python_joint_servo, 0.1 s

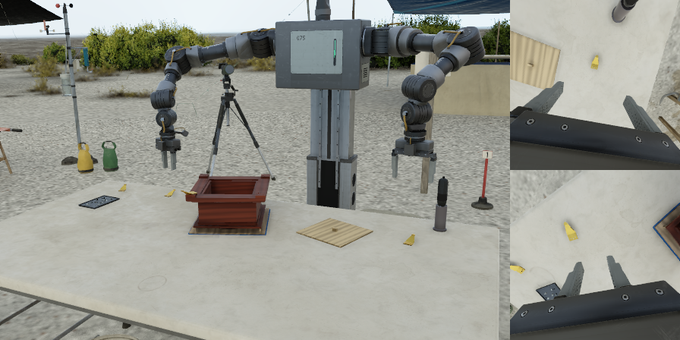R joints 60 75 -100 90 -51 -8 118, 354 -580 156, 0 0 -100, 27 96 0, 43. L joints 91 56 -121 100 -60 -5 -61, 460 440 238, 0 0 -100, 23 97 0, 110. Torso joints 932. Base. Camera 2134 657 698, -88 -41 -26, -42 91 -2
right.servo_j([1.046, 1.313, -1.737, 1.575, -0.893, -0.134, 2.067])
right.gripper.move(0.043)
left.servo_j([1.583, 0.984, -2.119, 1.739, -1.040, -0.082, -1.071])
left.gripper.move(0.110)
torso.move(0.932)
base.move(0.000, 0.000, 0.000)

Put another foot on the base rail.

right.servo_j([0.960, 1.353, -1.764, 1.501, -0.772, -0.078, 1.953])
left.servo_j([1.583, 0.982, -2.119, 1.738, -1.041, -0.082, -1.071])
